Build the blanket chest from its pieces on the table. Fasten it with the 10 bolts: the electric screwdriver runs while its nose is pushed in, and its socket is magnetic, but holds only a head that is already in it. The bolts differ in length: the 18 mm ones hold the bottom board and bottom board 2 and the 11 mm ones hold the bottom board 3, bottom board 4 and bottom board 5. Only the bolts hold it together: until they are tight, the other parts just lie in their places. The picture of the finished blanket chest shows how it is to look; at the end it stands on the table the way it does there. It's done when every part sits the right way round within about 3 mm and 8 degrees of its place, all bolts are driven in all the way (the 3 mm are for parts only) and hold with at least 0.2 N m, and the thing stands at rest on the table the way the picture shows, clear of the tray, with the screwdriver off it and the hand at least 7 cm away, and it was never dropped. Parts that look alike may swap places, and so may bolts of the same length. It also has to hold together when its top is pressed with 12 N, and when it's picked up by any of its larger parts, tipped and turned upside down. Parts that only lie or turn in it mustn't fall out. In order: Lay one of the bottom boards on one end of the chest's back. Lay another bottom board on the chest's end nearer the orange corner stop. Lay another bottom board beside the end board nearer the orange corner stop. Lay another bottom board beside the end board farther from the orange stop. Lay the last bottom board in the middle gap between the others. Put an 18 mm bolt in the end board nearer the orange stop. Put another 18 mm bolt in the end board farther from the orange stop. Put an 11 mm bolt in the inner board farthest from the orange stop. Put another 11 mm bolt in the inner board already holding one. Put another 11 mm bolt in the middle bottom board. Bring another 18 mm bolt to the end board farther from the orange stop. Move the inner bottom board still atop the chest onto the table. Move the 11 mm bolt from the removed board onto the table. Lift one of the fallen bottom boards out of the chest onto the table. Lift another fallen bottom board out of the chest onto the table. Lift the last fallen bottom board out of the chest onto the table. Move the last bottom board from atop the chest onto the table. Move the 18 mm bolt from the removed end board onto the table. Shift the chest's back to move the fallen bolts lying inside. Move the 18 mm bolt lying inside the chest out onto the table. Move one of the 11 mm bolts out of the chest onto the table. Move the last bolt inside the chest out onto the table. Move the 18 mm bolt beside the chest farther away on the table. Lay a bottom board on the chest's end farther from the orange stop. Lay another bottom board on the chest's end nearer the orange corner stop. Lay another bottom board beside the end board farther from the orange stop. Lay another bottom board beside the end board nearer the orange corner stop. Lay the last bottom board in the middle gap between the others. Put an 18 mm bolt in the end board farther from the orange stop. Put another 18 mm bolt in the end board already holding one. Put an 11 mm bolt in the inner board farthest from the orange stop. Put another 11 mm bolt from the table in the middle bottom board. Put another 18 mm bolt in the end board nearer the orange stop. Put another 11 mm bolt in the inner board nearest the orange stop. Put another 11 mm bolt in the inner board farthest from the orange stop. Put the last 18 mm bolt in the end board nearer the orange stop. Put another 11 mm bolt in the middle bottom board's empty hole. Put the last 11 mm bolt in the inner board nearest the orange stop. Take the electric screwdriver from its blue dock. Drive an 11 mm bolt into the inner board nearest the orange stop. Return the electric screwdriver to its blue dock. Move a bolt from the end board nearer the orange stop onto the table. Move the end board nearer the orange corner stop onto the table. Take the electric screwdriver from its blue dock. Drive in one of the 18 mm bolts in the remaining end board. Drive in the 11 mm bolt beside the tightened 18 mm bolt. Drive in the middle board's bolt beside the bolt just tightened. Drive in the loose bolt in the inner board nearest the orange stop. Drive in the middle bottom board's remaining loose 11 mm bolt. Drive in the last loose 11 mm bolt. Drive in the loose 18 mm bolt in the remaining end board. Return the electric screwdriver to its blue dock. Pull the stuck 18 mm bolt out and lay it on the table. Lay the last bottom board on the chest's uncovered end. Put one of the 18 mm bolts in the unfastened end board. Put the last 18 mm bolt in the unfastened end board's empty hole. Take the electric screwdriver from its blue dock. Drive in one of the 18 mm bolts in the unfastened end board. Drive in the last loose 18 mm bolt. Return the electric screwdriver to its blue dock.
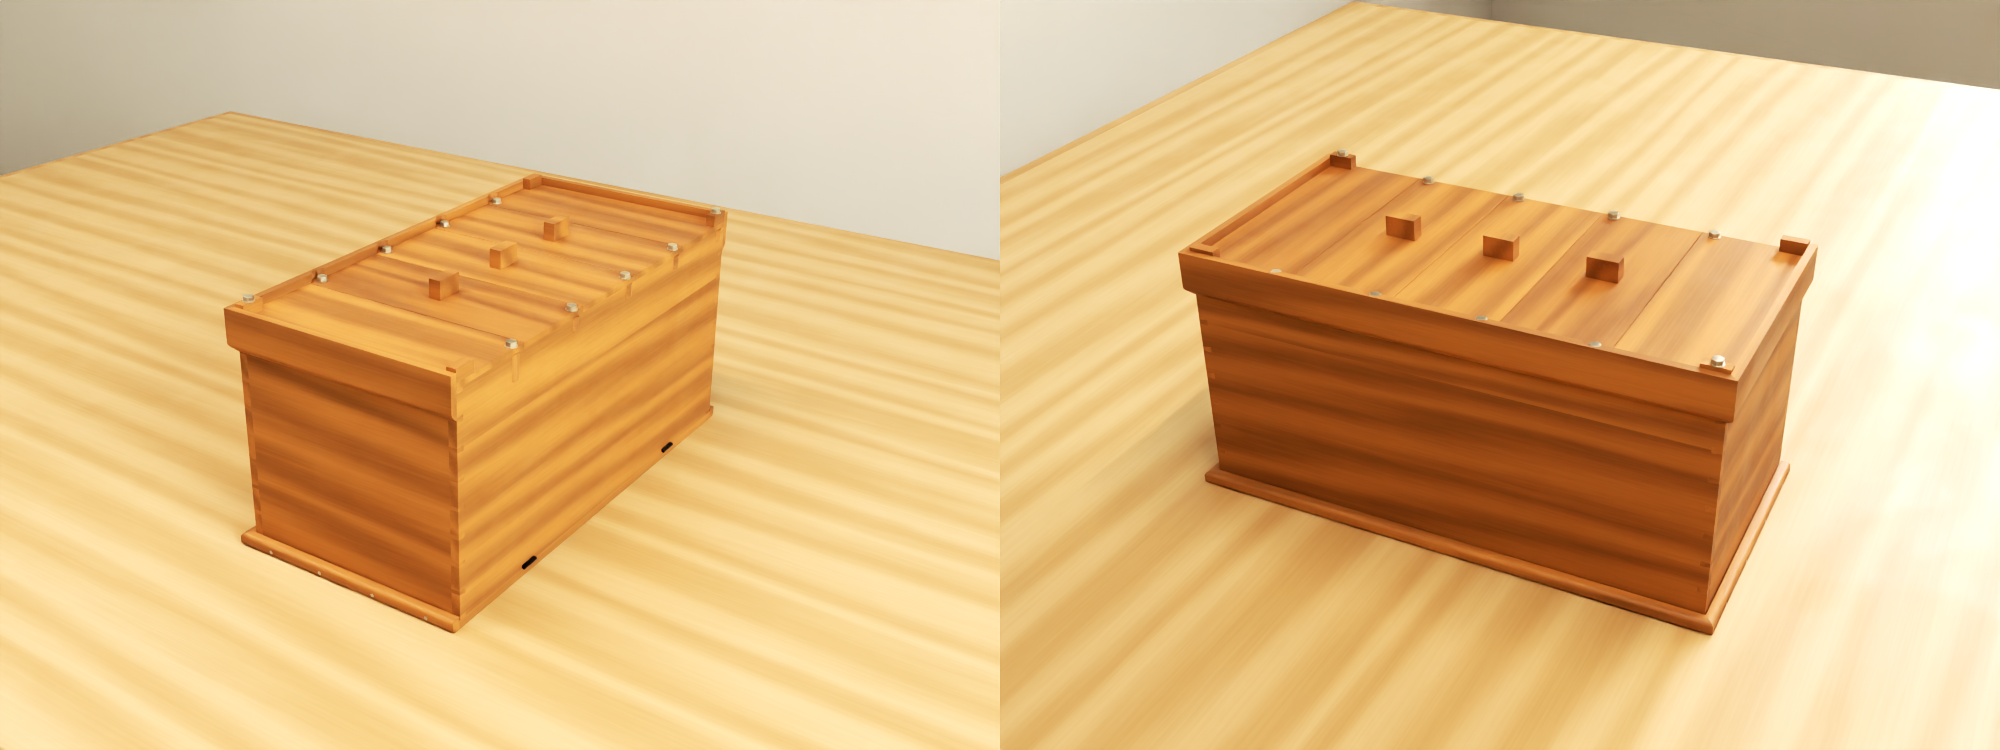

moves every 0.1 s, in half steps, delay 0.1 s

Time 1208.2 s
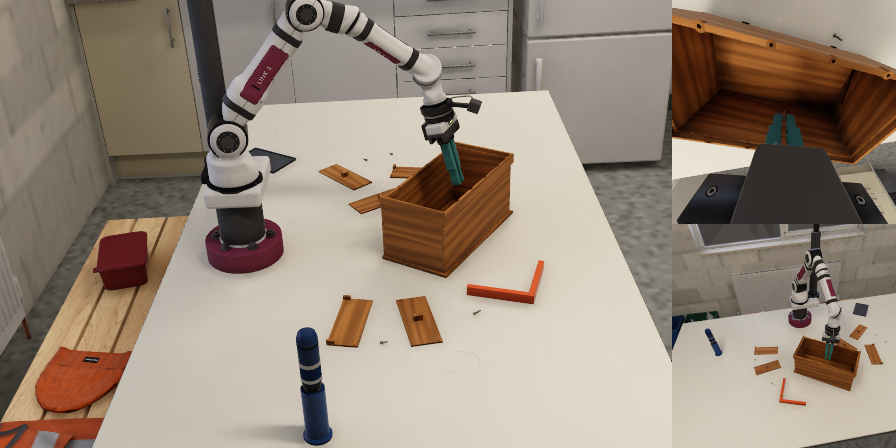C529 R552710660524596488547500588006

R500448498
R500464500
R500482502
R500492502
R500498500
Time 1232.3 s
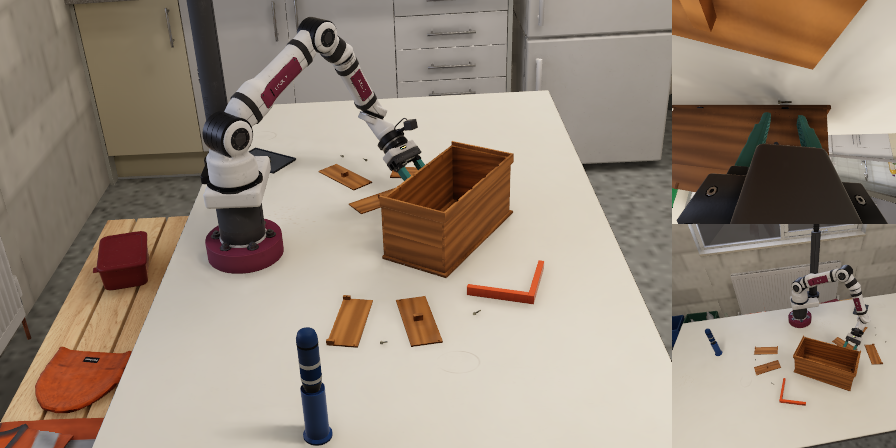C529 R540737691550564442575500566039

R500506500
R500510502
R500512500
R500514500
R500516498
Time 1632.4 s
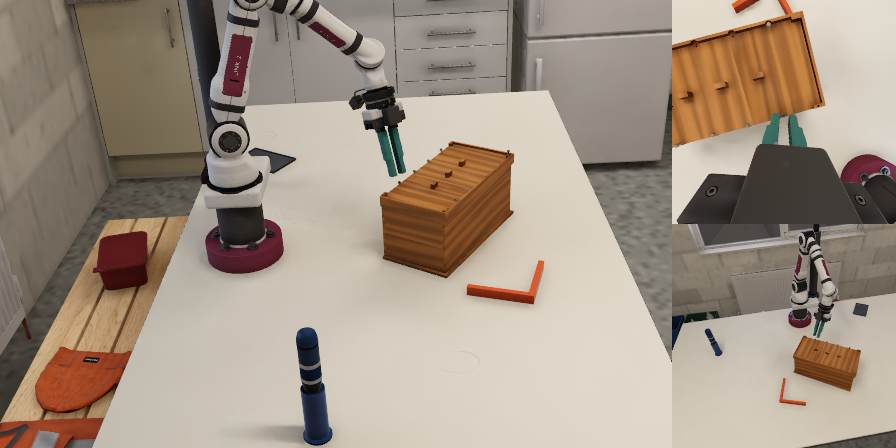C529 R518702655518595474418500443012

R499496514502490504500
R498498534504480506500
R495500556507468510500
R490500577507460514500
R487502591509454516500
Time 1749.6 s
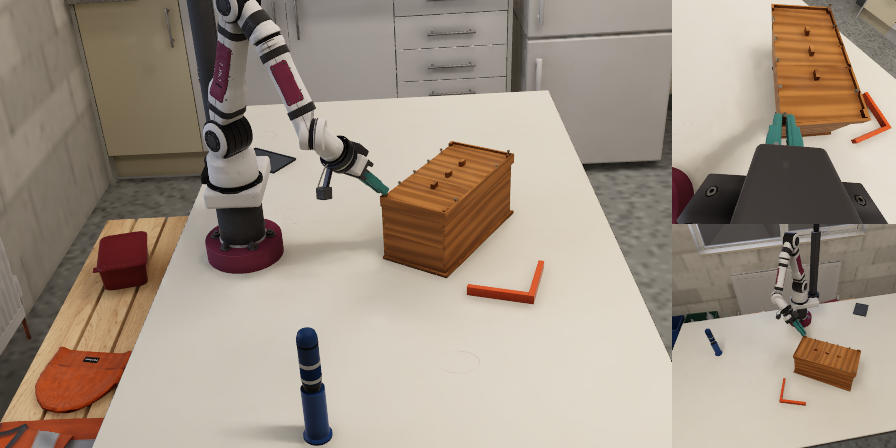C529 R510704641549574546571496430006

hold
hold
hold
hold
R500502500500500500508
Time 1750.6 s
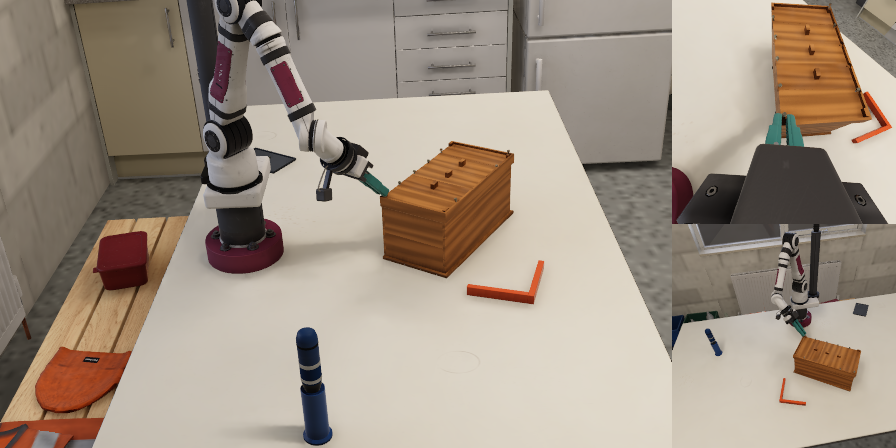C529 R509705641549574546571496430006

hold
R500500500
hold
hold
R500496500
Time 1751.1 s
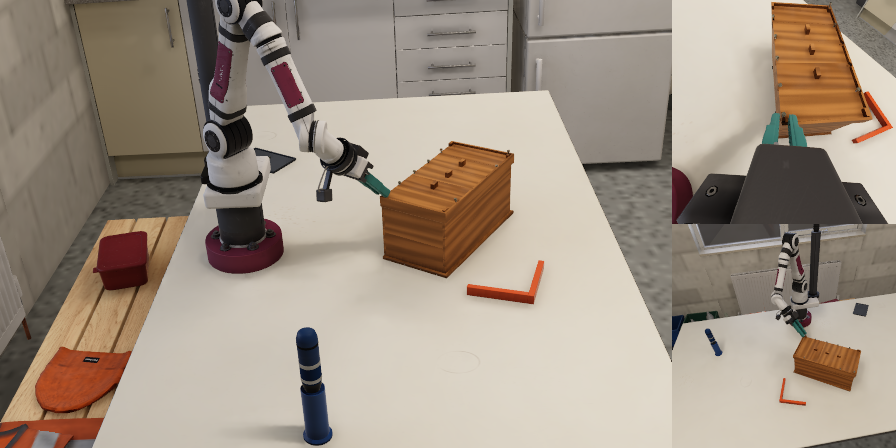C529 R510705641549574546571496430012

R498492500
R498486500
R500480500
R502478498
R502482498
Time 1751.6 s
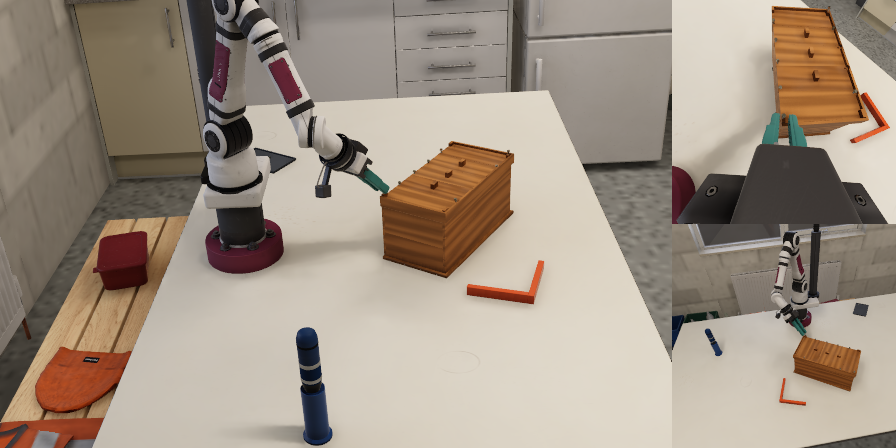C529 R509703641549574546571496430012

R502488498
hold
hold
hold
hold
hold
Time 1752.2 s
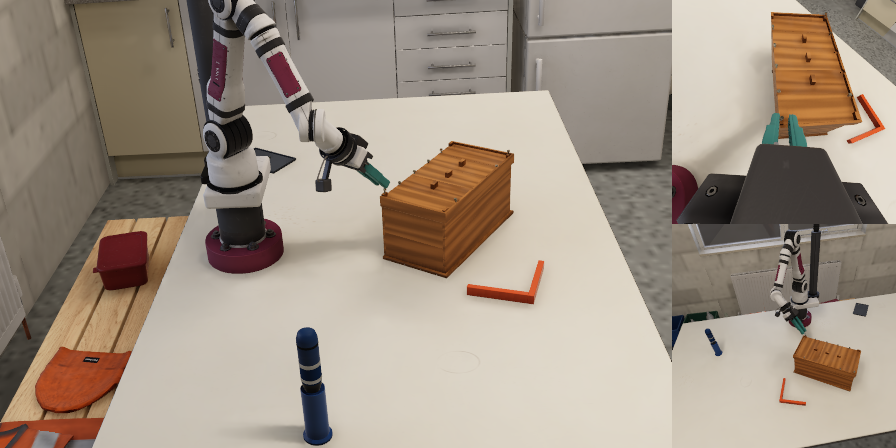C529 R510700640549574546571496430012

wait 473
R502498502498500500488
R504494502496500502500
R510488503494498506500
R518478507491496513500
R529472512485494519500
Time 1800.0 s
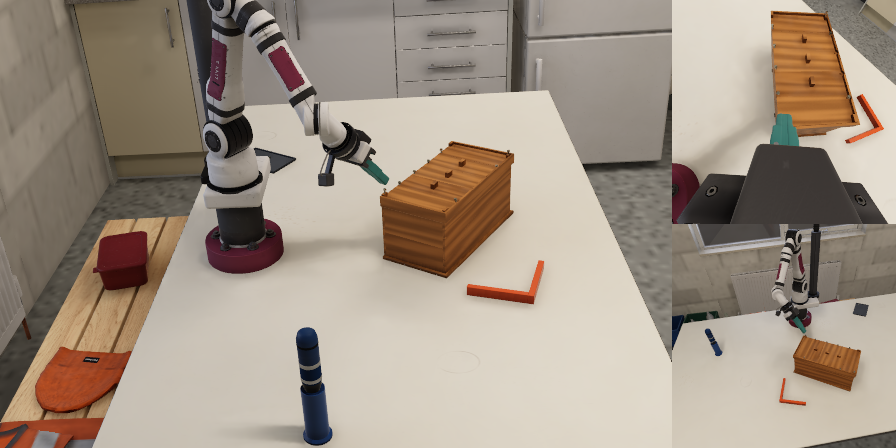C529 R511698641546577544572497431000

R539472516479494523500
R549476521475492525500
R562484527471492526500
R572496530469492528500
R578512530465492528500
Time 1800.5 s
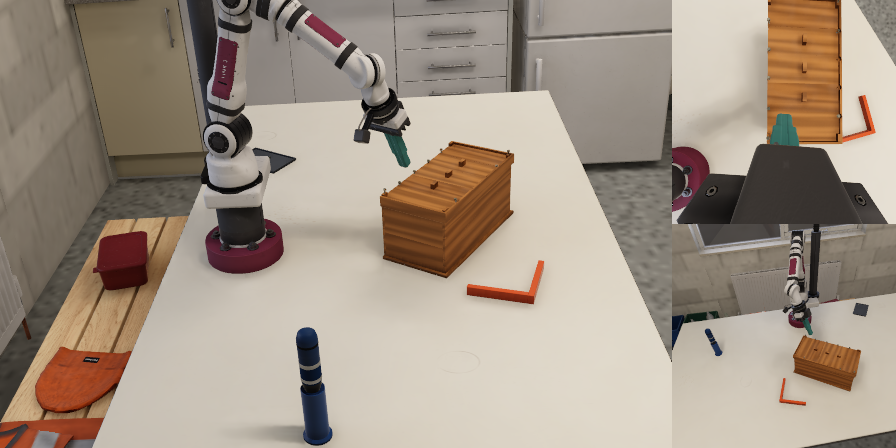C529 R524692646524593528577499437000

R574528528465492528500
R559540523469494524500
R543546518477496517500
R525546511485496511500
R510540505492498504500
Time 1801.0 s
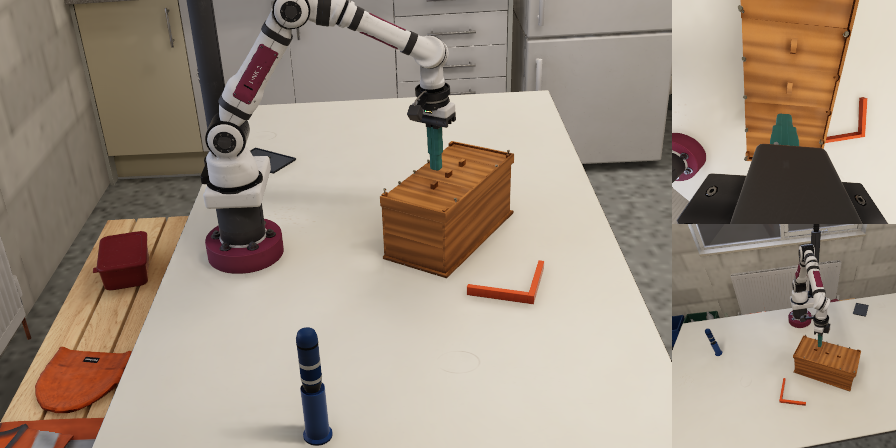C529 R539700653502600502581500442000

R502532500
R500524498500500500500
R500516496
R500510498
hold
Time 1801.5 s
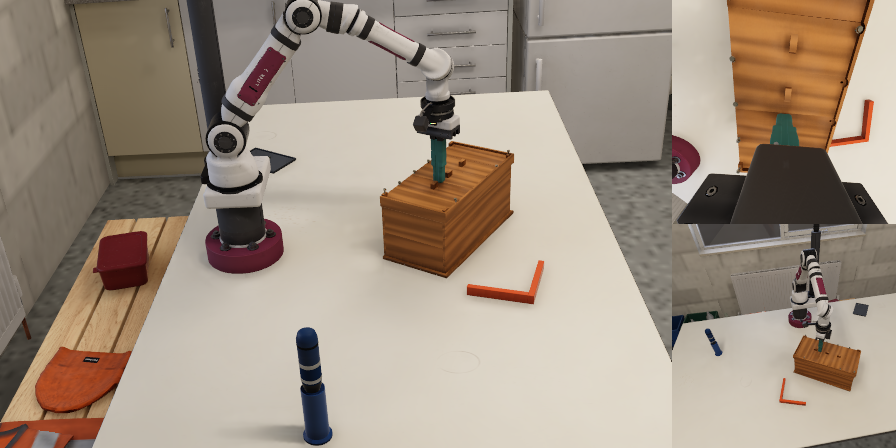C529 R540707652500600500582500442000

hold
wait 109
R500500498
R500500496
R498500494
hold
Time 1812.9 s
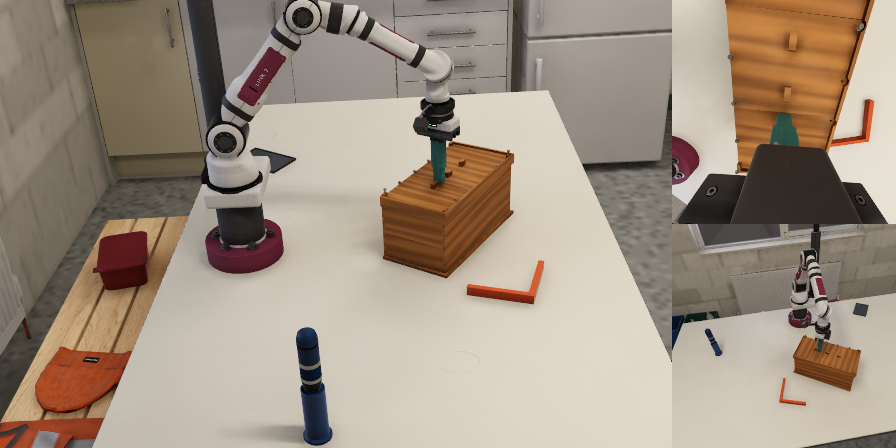C529 R540707652500600500582500442000

R500500498
R500500498
R498500498
R498500498
hold
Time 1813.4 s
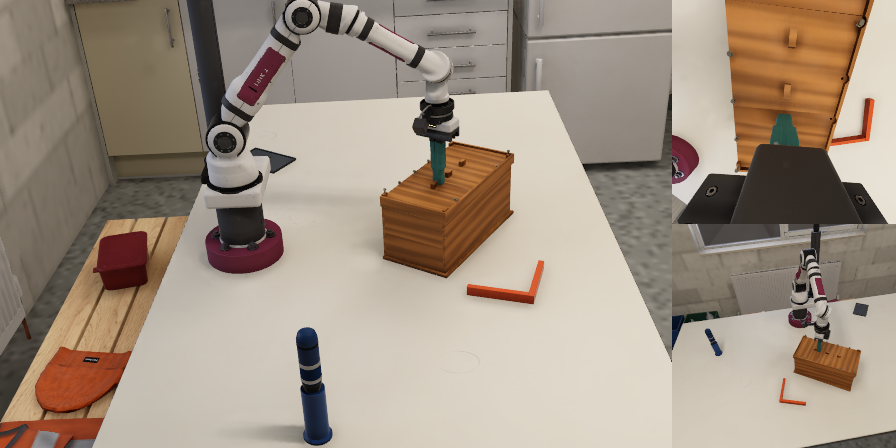C529 R539707651500600500582500442000

R500500498
hold
hold
R500500502
R502500504
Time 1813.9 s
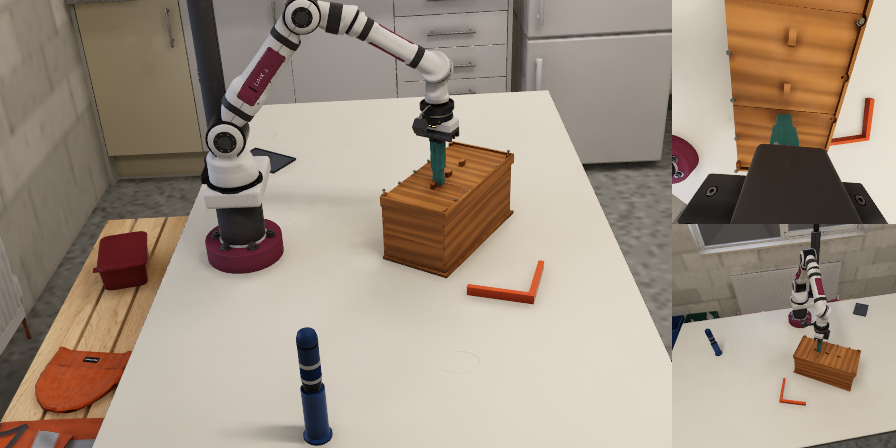C529 R539707651500600500582500442000

R502500504
R502500504
hold
R502500502
hold
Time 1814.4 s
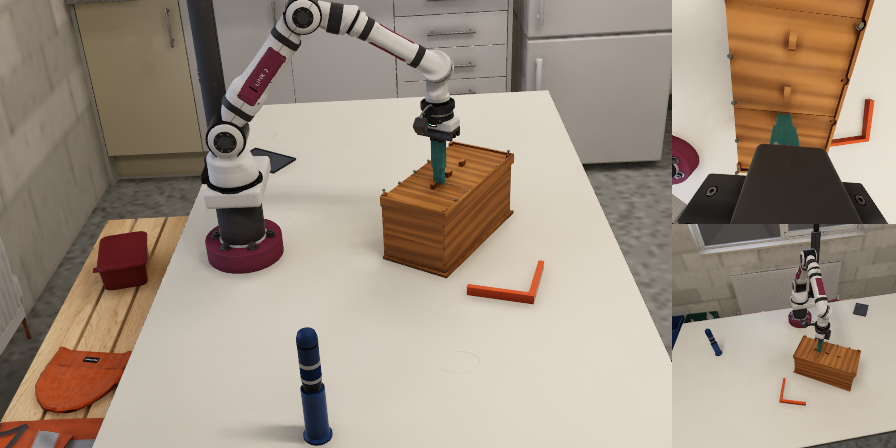C529 R540707652500600500582500442000

hold
hold
hold
hold
hold
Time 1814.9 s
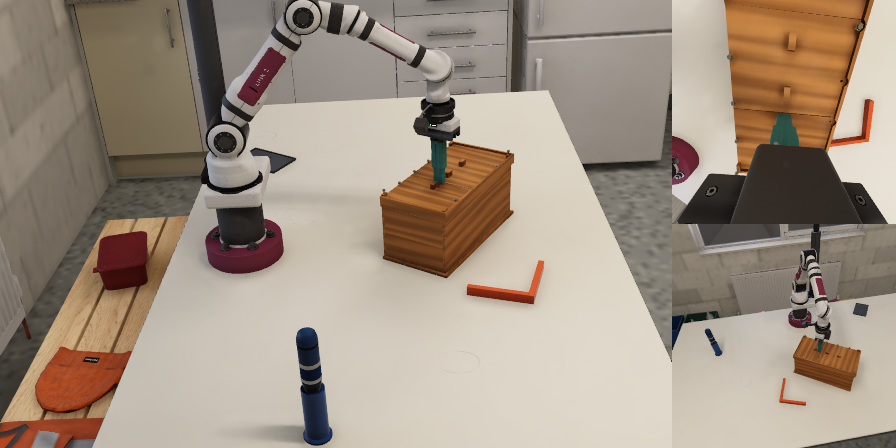C529 R540707652500600500582500442000

hold
hold
hold
hold
hold
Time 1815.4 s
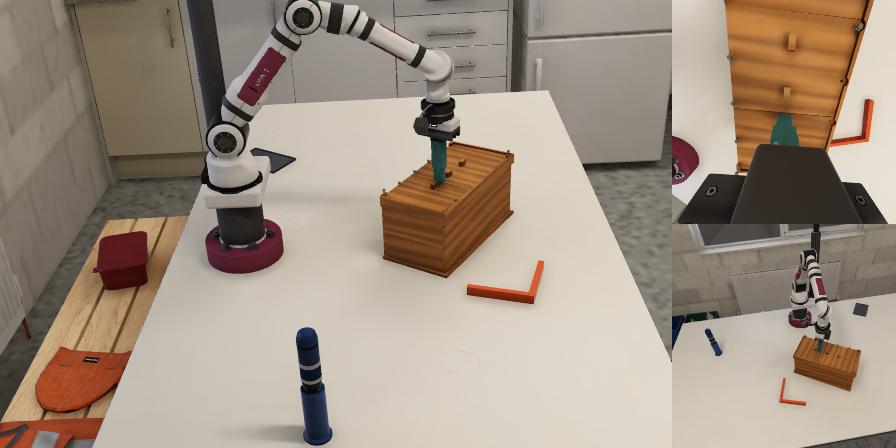C529 R540707652500600500582500442000

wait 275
R500498500
R498490500
R498478500500502500529
R496464498500510498500
R492456496498520496500
R484456493498534494500
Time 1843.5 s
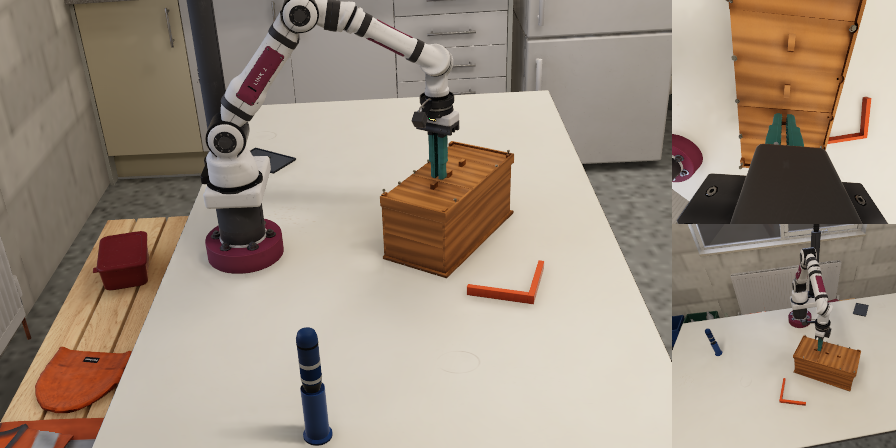C529 R539703652501600500580499440014

R477462491498544492500
R471474488497550490500
R467484484497552488500
R465492482497554488500
R463496484499554488500
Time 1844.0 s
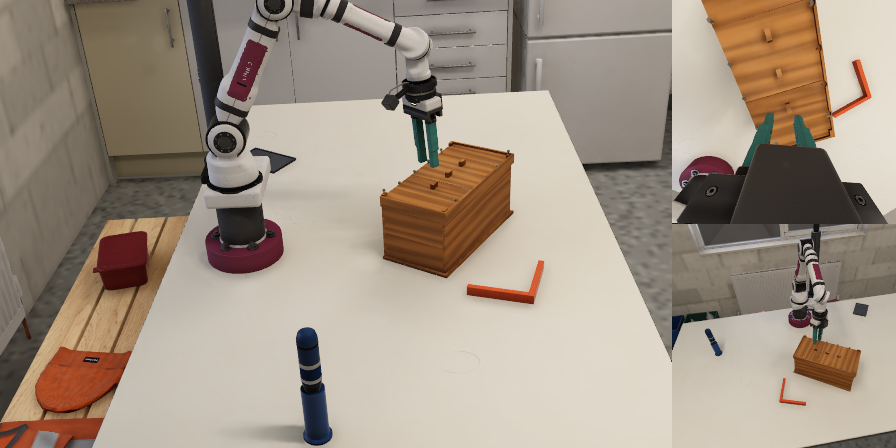C529 R533694649509600496551492414029

R459502484499554488500
R457504482501554488500
R457506482501554486500
R457508482501556486500
R459510482503554486500
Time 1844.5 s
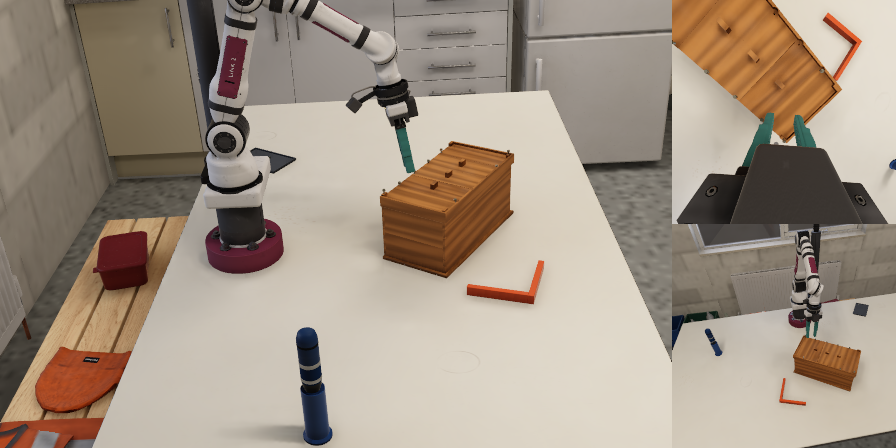C529 R522695645518598490503489401029

R463510484503554486500
R467508486505552484500
R469510488505548484500
R477512491503540488500
R486516495504532492500
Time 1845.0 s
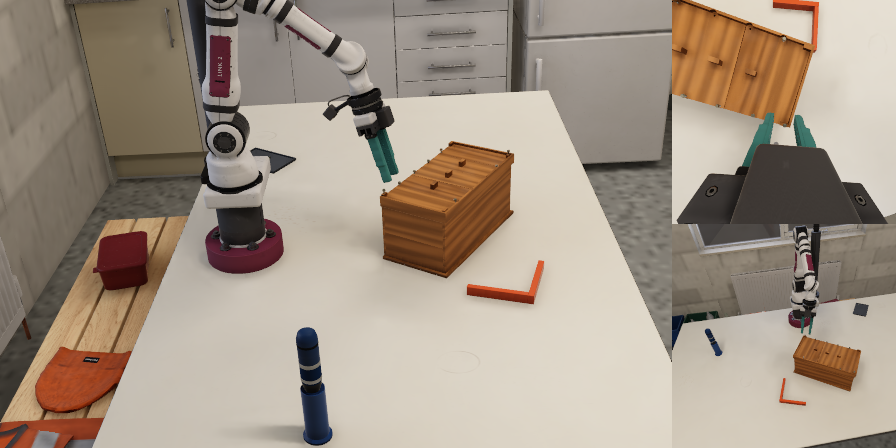C529 R513698641526595483456496410029

R494518498502520494500
R498520500
R498516502500502500500
R498510500
hold
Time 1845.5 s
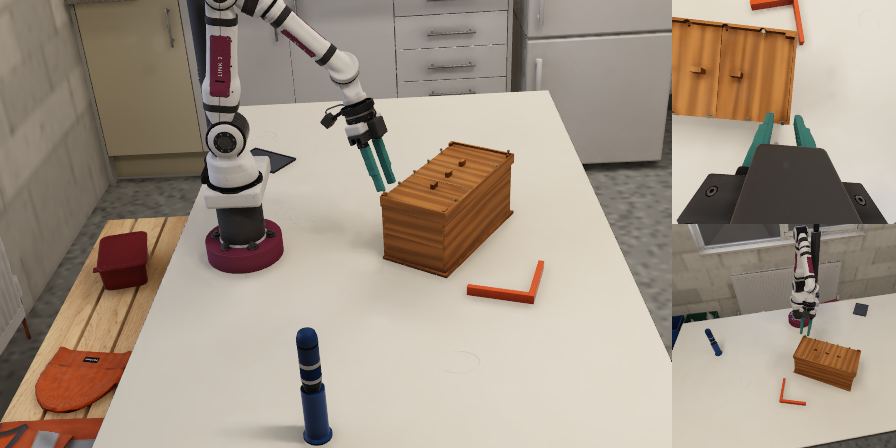C529 R511702641528594480442500418029

R500502500
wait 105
R500500500500500500503
R500502500
R498504500
R498508500500500500497
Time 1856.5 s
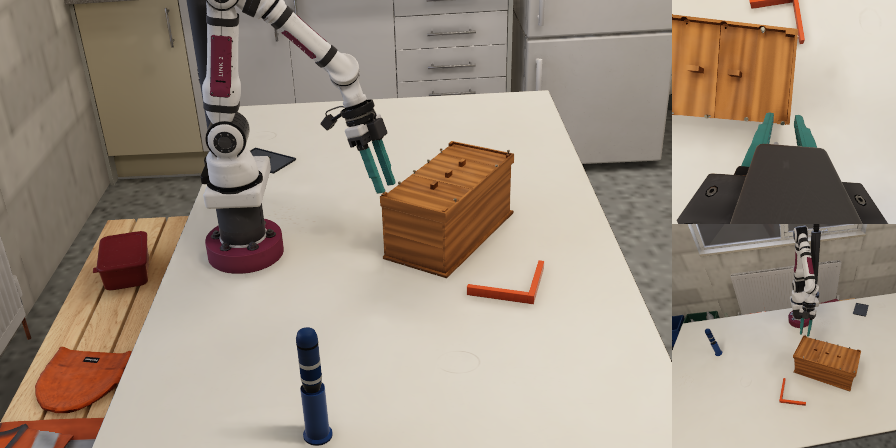C529 R511703641528594480442500418032

R500512498
R500514498
R500514500
R500512500
R500508500
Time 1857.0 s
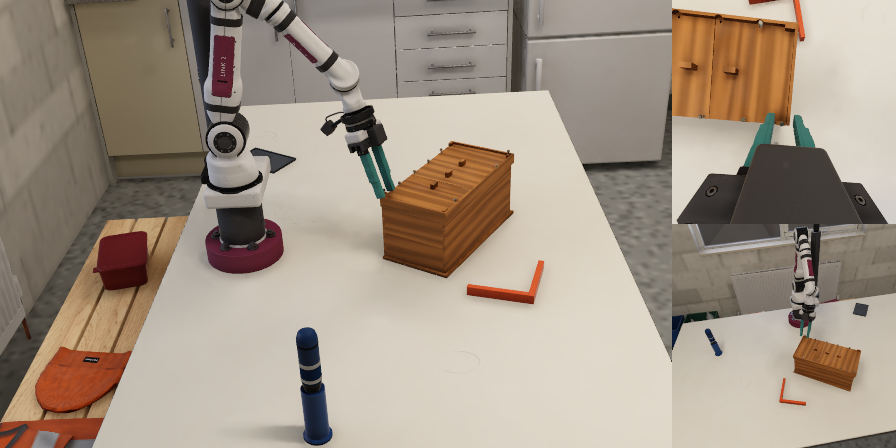C529 R511706641528594480442500418027

R500504500
hold
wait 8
R500500500500500500491
hold
hold
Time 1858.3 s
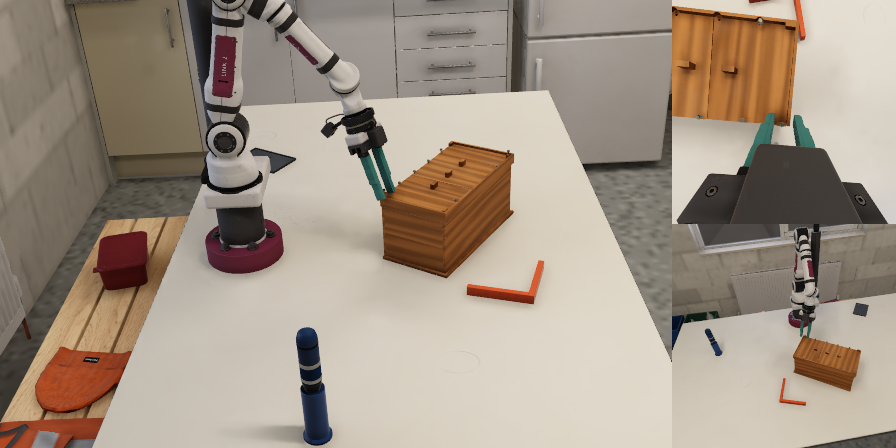C529 R511707641528594480442500418027

hold
hold
hold
hold
hold
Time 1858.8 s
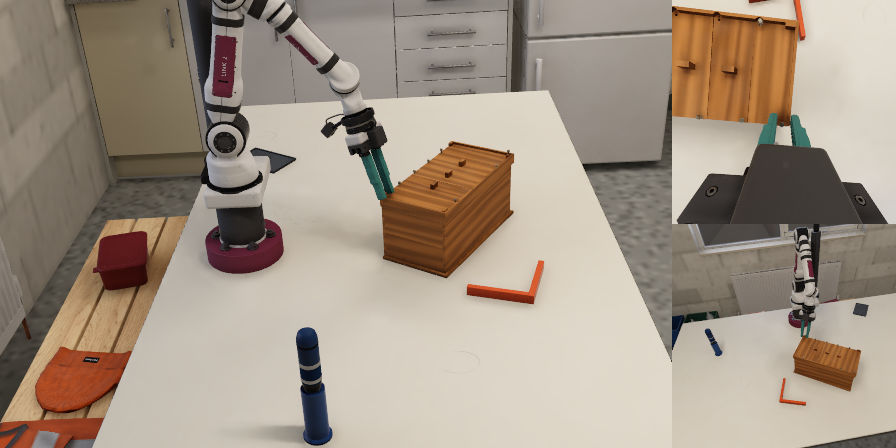C529 R511707641528594480442500418019

hold
hold
hold
R500500500500500500508
hold
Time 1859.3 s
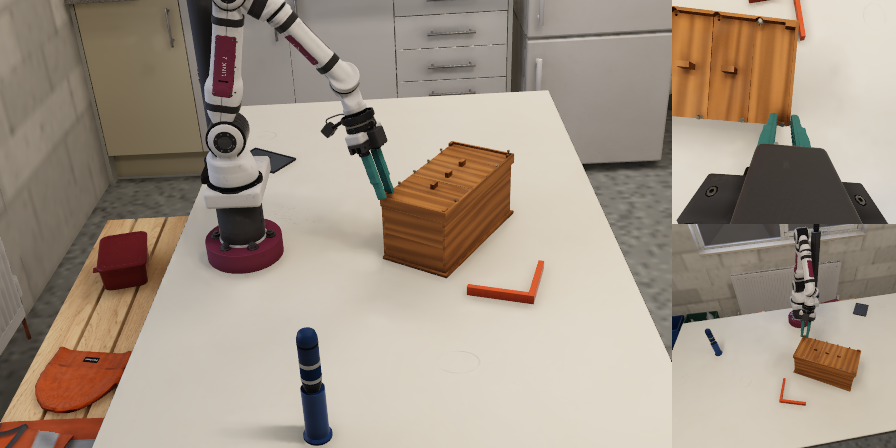C529 R511707641528594480442500418019

hold
hold
hold
hold
hold
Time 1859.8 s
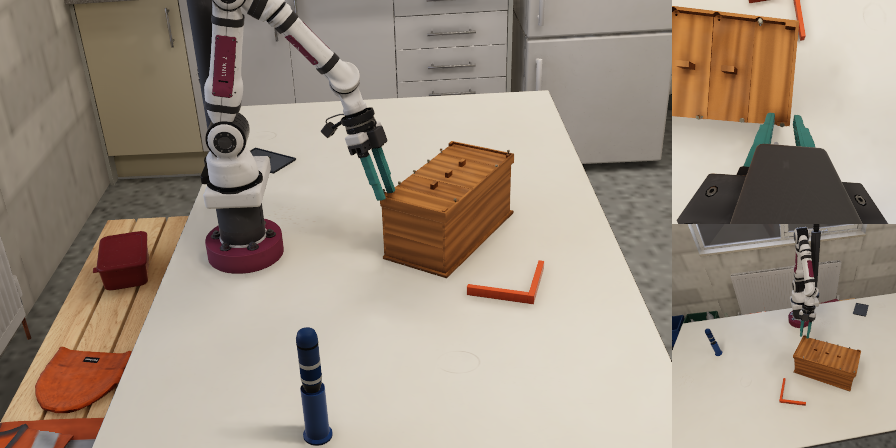C529 R511707641528594480442500418027

hold
hold
hold
hold
hold
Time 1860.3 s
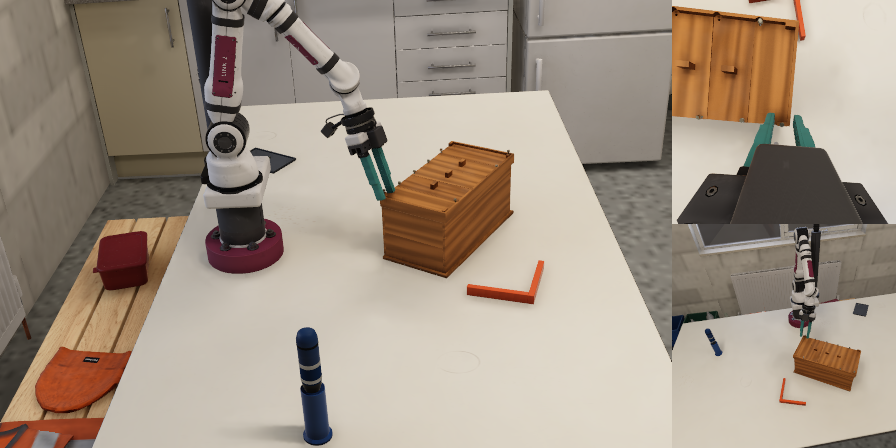C529 R511707641528594480442500418027

hold
hold
hold
hold
hold
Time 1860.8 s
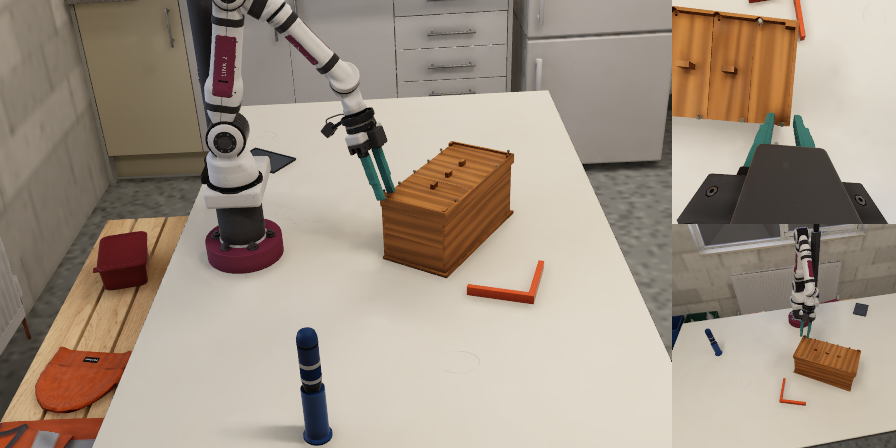C529 R511707641528594480442500418027

hold
hold
hold
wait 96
R500498500
R500494500
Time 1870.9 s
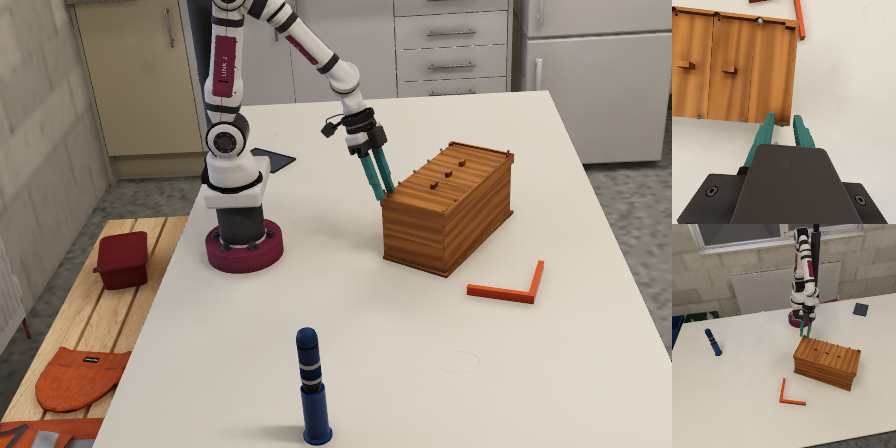C529 R511707641528594480442500418027

R500486502
R500476506500498500500
R505470516502490502495
R508470534502480504500
R509478558502468506500
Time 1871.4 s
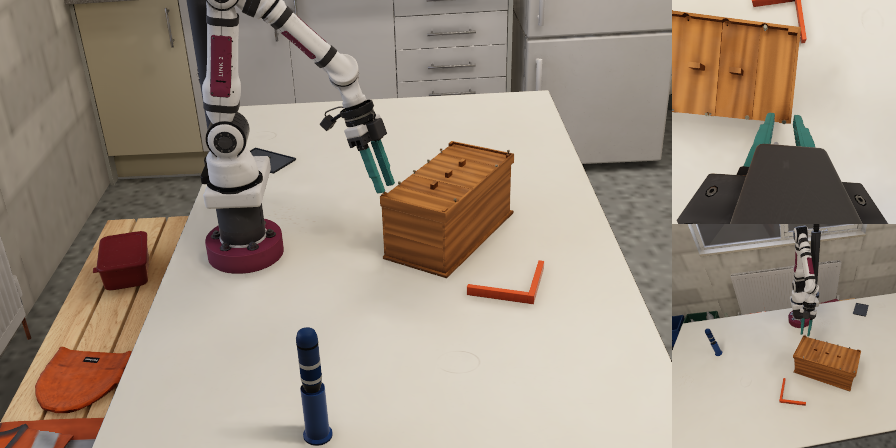C529 R511702642528594481445500417024

R509488584502460508500
R504500602504456508500
R498508612504456508500
R492514617504458508500
R486518617504462508500
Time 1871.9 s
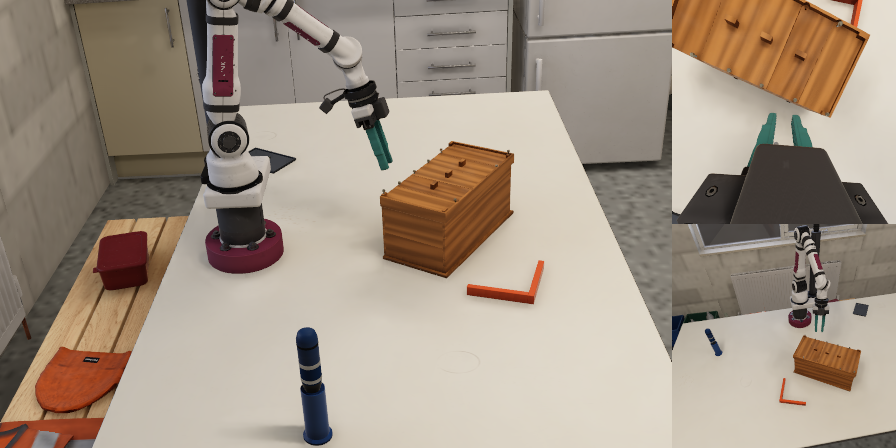C529 R512700663526596491475498403022

R482522613504466508500
R478522613504468508500
R476522611502468508500
R472522610502470506500
R466526608504472506500
